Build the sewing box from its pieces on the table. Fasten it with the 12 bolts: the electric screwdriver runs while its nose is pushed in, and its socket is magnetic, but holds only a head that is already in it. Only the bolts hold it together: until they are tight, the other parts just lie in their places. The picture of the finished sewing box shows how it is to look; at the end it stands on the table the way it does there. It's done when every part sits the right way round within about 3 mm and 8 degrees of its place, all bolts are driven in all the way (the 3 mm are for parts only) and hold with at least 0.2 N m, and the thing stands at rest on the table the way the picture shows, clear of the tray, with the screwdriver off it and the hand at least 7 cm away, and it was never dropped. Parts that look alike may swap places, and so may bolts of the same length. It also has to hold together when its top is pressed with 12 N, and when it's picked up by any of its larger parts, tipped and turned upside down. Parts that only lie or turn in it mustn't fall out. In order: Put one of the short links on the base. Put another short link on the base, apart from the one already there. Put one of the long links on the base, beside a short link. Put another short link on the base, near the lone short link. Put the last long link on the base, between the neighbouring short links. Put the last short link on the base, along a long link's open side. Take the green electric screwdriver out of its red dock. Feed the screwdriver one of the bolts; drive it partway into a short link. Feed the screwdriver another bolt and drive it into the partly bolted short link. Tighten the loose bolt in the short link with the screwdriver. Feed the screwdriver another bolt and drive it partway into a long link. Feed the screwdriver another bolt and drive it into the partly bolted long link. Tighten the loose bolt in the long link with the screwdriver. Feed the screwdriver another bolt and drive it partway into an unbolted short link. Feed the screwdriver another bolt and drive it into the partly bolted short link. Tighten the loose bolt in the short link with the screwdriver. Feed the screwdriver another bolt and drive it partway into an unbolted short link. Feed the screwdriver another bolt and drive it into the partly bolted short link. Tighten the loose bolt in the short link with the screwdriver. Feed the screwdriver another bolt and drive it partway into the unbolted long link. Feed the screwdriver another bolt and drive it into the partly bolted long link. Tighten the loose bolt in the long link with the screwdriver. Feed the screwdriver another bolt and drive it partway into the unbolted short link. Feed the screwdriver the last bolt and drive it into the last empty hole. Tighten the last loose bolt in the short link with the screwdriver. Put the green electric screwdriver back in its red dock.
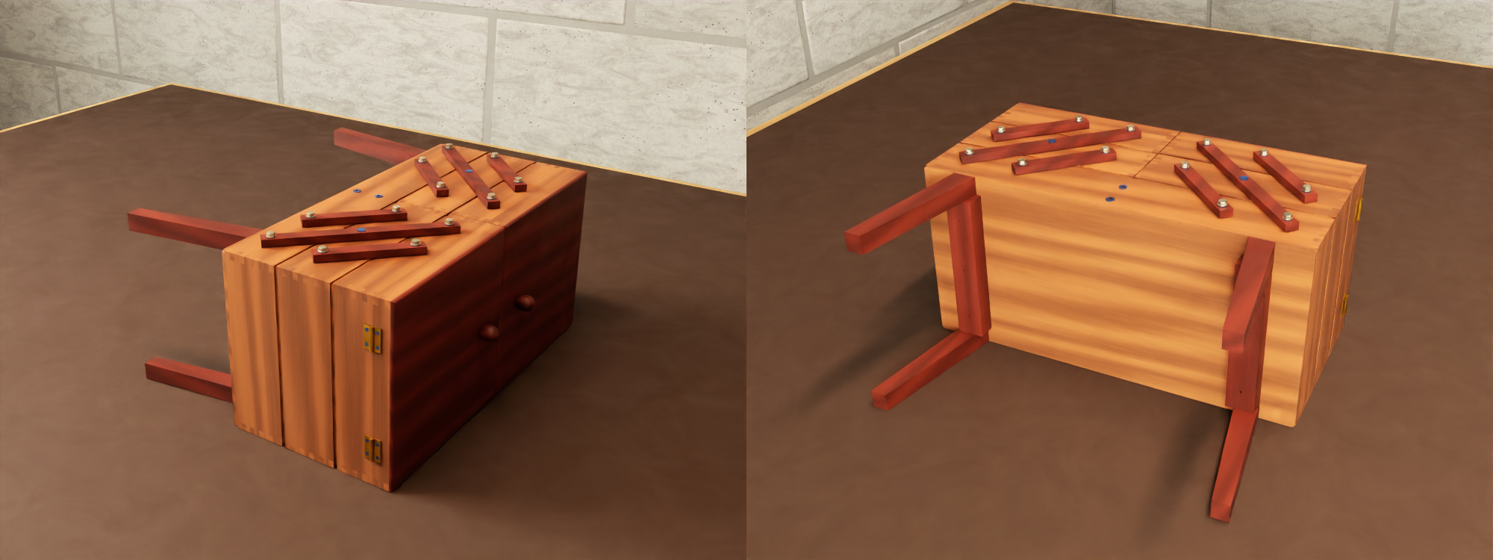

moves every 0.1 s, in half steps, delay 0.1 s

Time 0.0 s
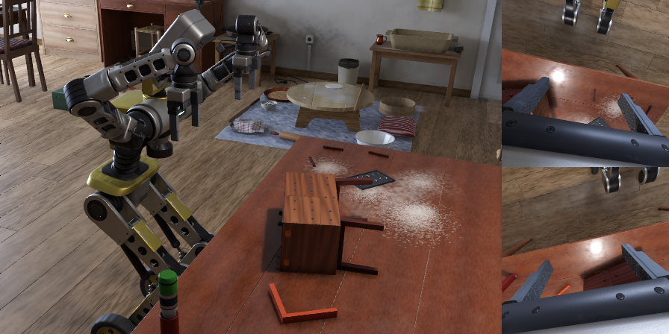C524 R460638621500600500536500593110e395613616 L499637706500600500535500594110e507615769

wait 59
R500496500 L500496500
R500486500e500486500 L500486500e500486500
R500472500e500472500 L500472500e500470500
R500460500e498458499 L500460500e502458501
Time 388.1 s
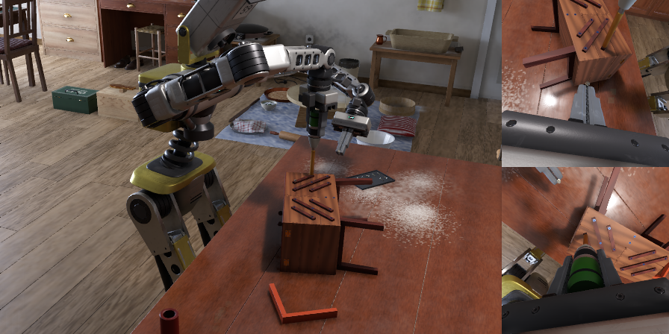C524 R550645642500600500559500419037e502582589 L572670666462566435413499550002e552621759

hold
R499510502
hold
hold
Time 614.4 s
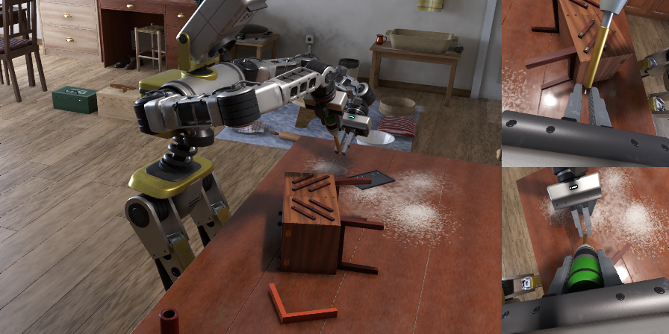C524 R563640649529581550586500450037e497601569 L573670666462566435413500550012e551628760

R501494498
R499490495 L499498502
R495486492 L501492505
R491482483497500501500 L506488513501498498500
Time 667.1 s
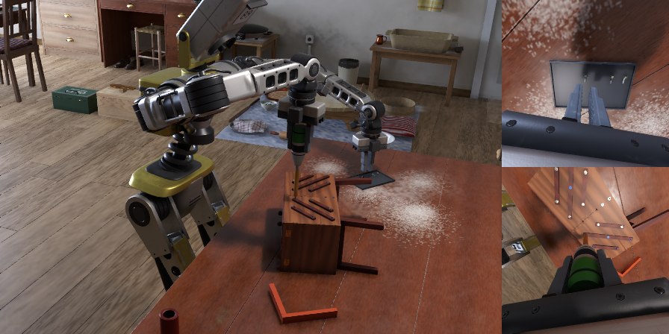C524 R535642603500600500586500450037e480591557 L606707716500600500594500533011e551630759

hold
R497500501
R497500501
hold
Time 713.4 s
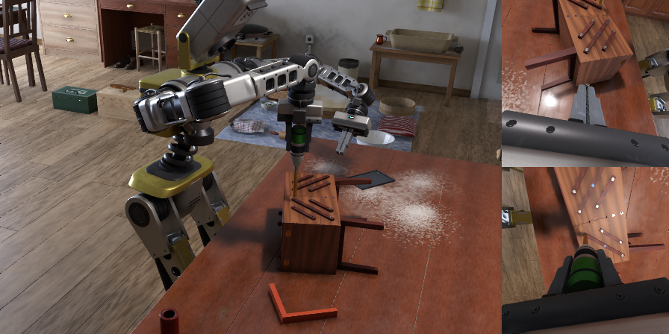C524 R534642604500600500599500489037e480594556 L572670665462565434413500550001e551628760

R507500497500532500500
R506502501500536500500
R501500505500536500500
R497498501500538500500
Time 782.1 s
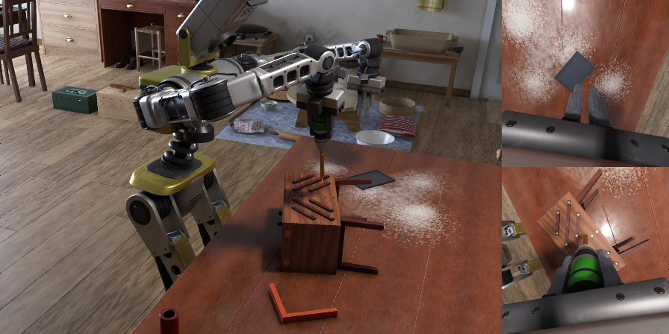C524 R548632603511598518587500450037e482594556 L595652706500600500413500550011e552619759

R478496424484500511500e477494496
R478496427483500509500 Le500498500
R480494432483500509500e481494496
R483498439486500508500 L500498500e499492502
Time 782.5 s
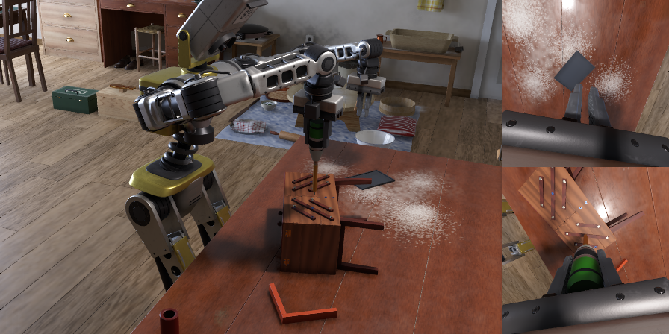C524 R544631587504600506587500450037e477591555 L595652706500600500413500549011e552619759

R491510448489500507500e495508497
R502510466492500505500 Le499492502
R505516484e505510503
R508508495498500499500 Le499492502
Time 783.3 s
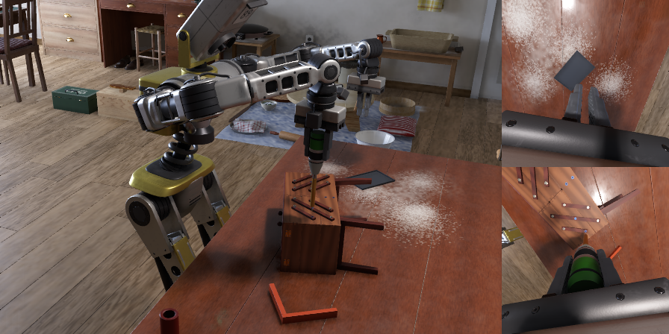C524 R544635578500600500587500450037e477593554 L595652706500600500413500550011e552619759

Re501506503
Le499492502
Re502506501
Le499492502
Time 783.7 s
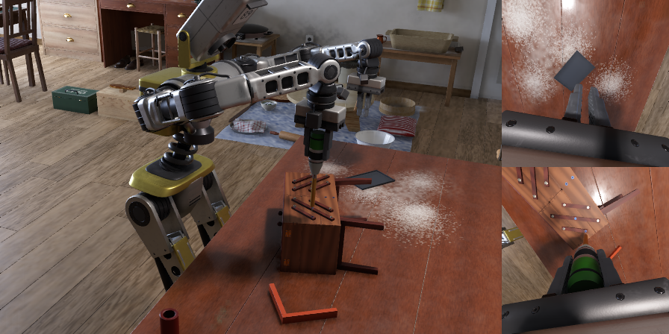C524 R544635578500600500587500450037e477593554 L595652706500600500413500550011e552619759

R498500499
R501496498
hold
hold
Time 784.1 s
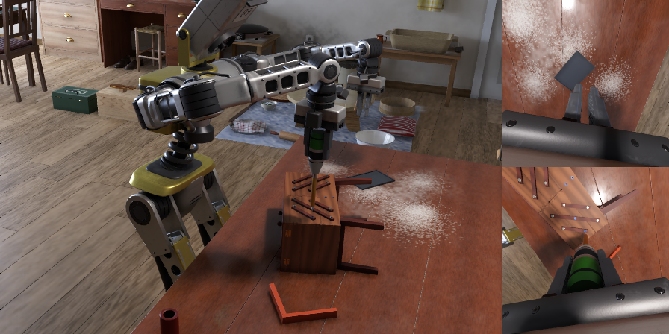C524 R544635578500600500587500450037e477593554 L595653706499600500413500550011e552619759

hold
hold
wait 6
R501502503
R500508504
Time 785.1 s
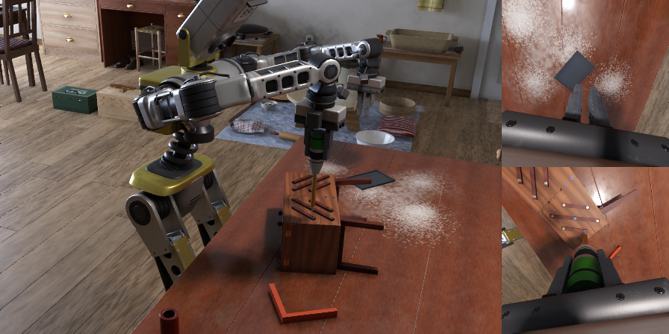C524 R544636578500600500587500450037e477593554 L595652706500600500413500550011e552619759

R501514505
R501516505
R502514504
R501510503
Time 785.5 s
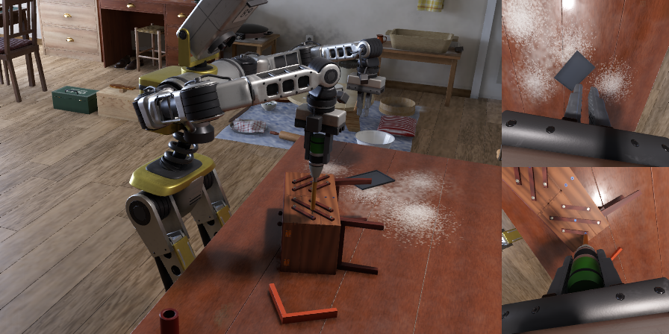C524 R545639579500600500587500450037e478594554 L595653706500600500413500550011e552619759

R500504500
R498502499
hold
R500500500
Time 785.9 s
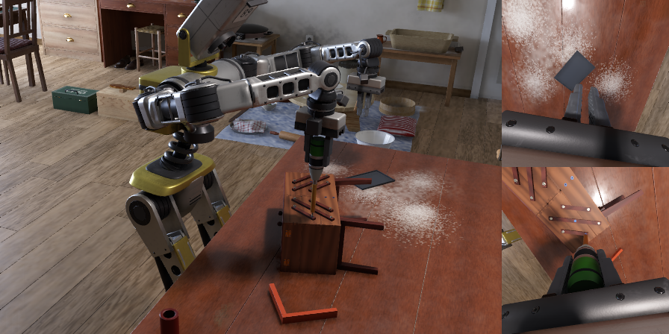C524 R544640579500600500587500450037e478595553 L595653706500600500413500550011e552619759

R502500501
R502502501
R499502502
R497500501
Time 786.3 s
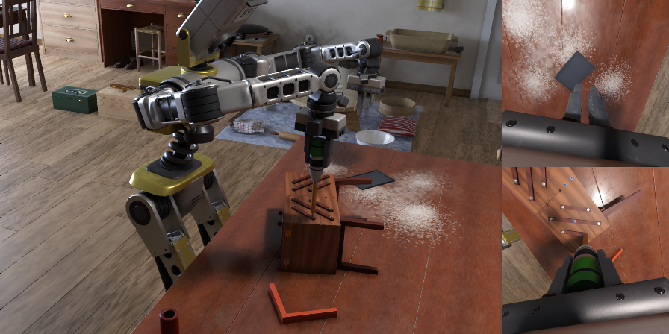C524 R545641579500600500587500450037e478595553 L595653706500600500413500550011e552619759

hold
hold
R500498500
hold
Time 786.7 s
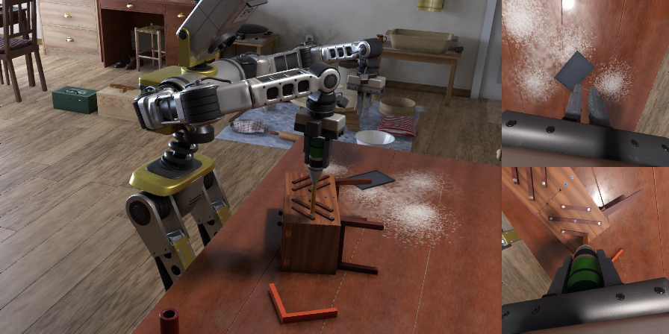C524 R544641579500600500587500450037e478595553 L595653706500600500413500550011e552619759

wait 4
R501500503
R503502502
R503502502
R502502501
R502502501
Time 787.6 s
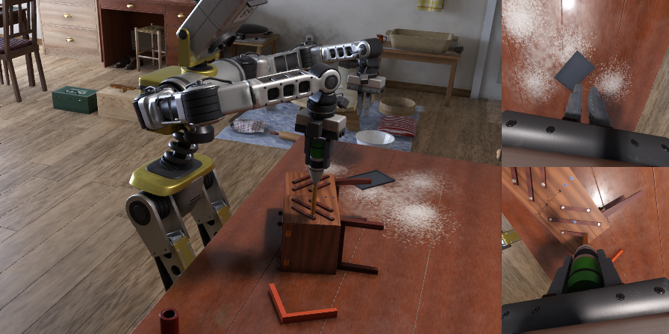C524 R545642580500600500587500450037e478595553 L595653706500600500413500550011e552619759

R500502500
hold
R500500500
R500500500
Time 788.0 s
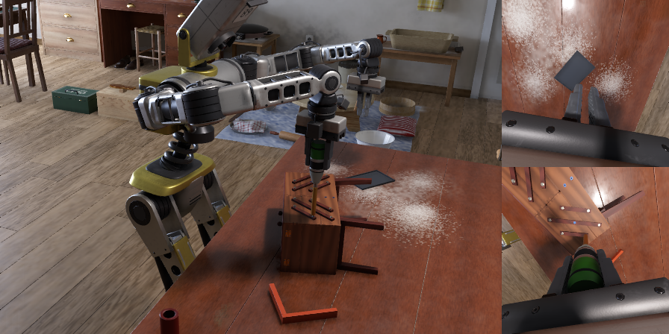C524 R545642580500600500587500450037e478596553 L595653706500600500413500550011e552619759

hold
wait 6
R500504500
R500506500
R500510500
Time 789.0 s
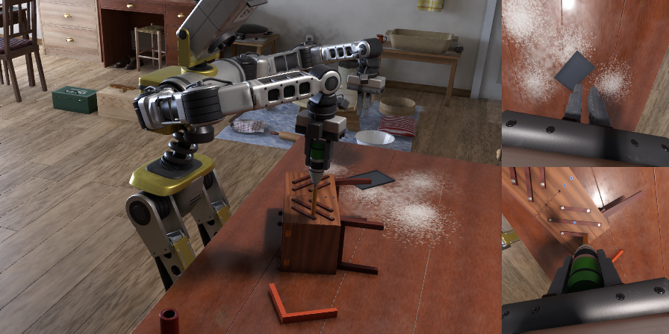C524 R545643580500600500587500450037e478596553 L595652706500600500413500550011e552619759

R500512500
hold
hold
hold
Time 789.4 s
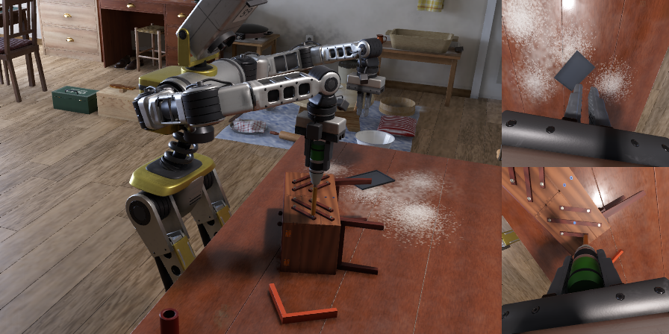C524 R545643580500600500587500450037e478596553 L595652706500600500413500550011e552619759

hold
hold
hold
hold
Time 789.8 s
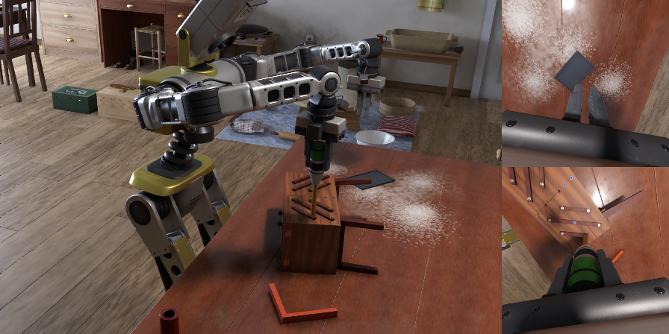C524 R545643580500600500587500450037e478596553 L595653706500600500413500550011e552619759

hold
hold
hold
hold
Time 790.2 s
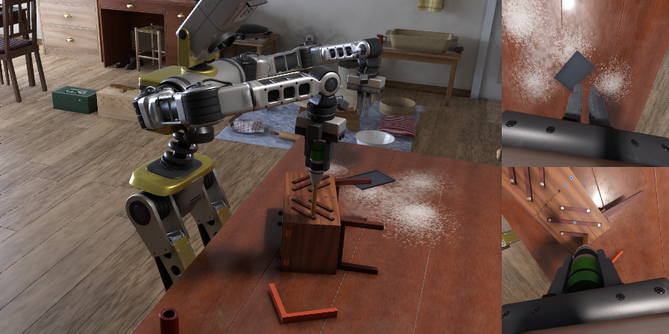C524 R545643580500600500587500450037e478596553 L595652706500600500413500550011e552619759

hold
hold
hold
hold
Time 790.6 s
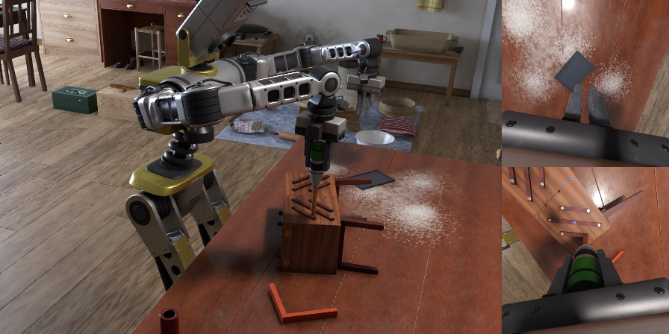C524 R545643580500600500587500450037e478596553 L595652706500600500413500550011e552619759

hold
hold
hold
hold
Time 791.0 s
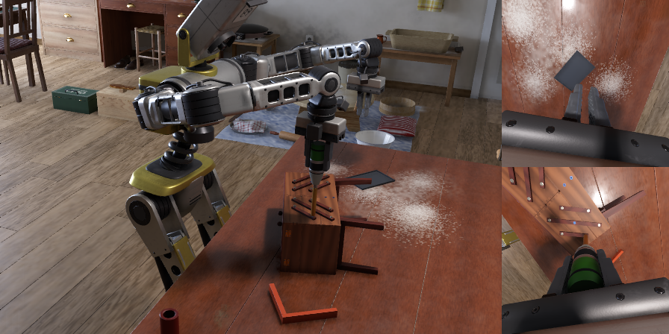C524 R545643580500600500587500450037e478596553 L595652706500600500413500550011e552619759

hold
hold
hold
hold
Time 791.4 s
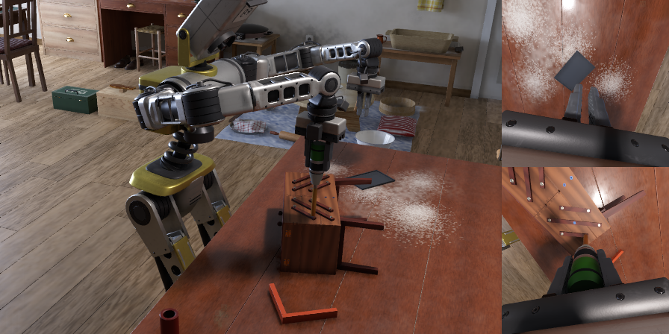C524 R545643580500600500587500450037e478596553 L595652706500600500413500550011e552619759

R500508500
R499510502
R499510502
R500510500
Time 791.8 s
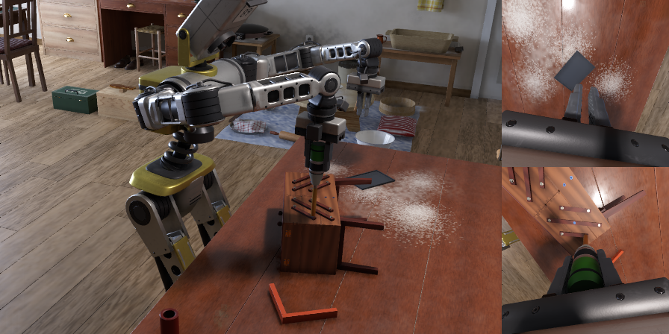C524 R545644580500600500586500450037e478596553 L595652706500600500413500550011e552619759

hold
hold
hold
hold
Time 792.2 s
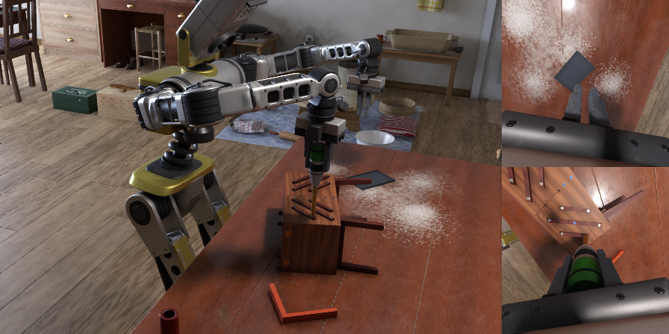C524 R545644580500600500587500450037e478596553 L595652706500600500413500550011e552619759

hold
R501508498
hold
R500510500
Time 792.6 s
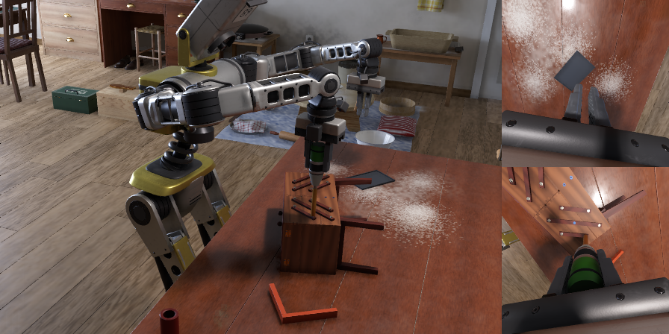C524 R545644580500600500587500450037e478597553 L595652706500600500413500550011e552619759

hold
hold
hold
hold
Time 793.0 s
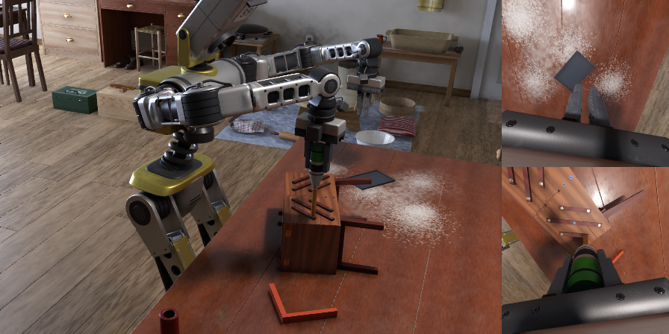C524 R545644580500600500587500450037e478597553 L595652706500600500413500550011e552619759

hold
hold
hold
hold
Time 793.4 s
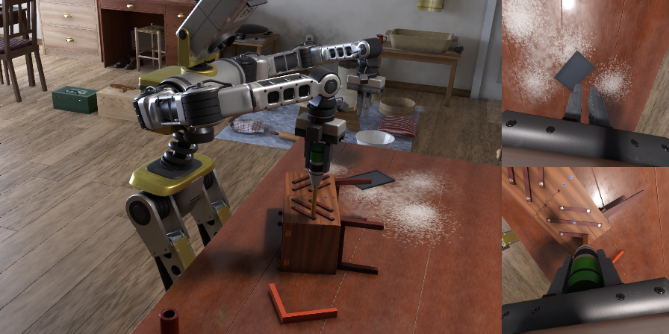C524 R545644580500600500587500450037e478597553 L595652706500600500413500550011e552619759

hold
R500510500
hold
hold
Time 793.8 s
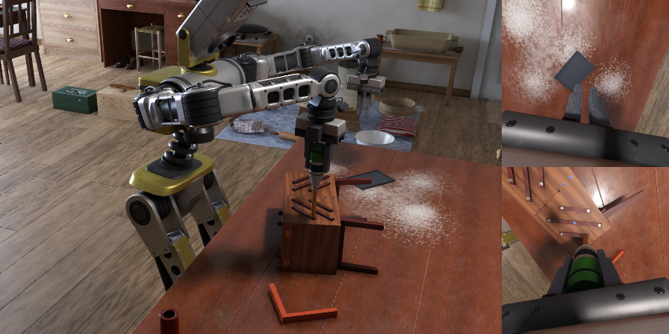C524 R545644580500600500587500450037e478597553 L595652706500600500413500550011e552619759

hold
hold
hold
hold
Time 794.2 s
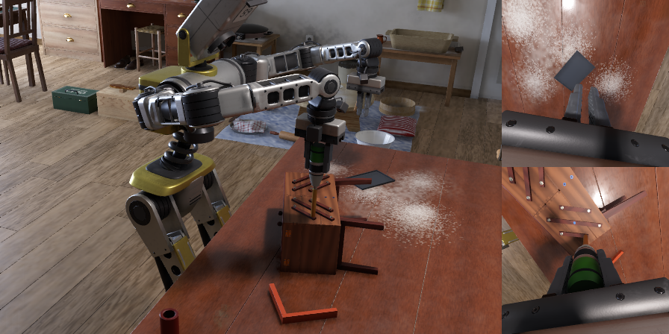C524 R545644580500600500587500450037e478597553 L595652706500600500413500550011e552619759

hold
hold
hold
R502510501
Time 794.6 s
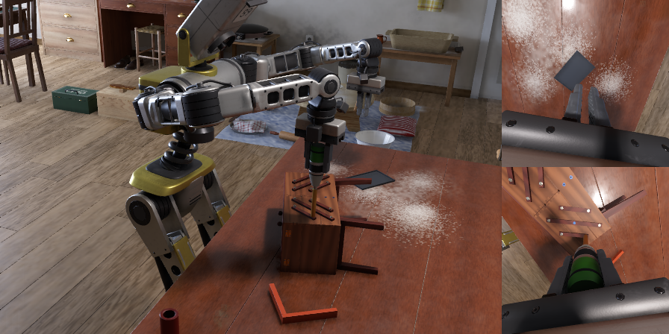C524 R545644580500600500587500450037e478597553 L595652706500600500413500550011e552619759

hold
hold
hold
hold
